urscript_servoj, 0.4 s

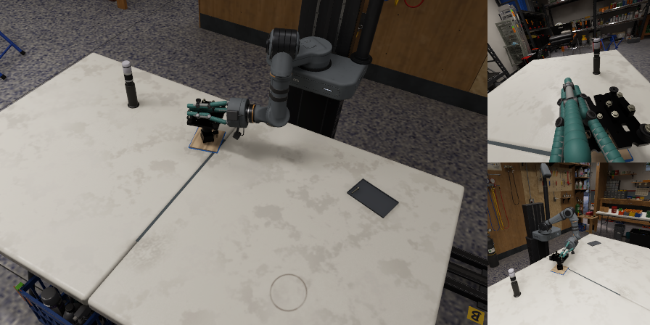R joints 36 -57 53 120 -114 102 110, 554 -263 179, 25 -96 -12, -81 -28 52, 14. Torso joints 676. Base. Camera 1534 391 1098, -64 -29 -71, -45 89 4
servoj([0.6259, -0.9924, 0.9189, 2.1000, -1.9943, 1.7743, 1.9219])
rq_move(226)
set_torso([0.676])
set_base([0.000, 0.000, 0.0000])

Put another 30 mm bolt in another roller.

servoj([0.6236, -0.9941, 0.9242, 2.0988, -1.9914, 1.7741, 1.9260])
rq_move(255)
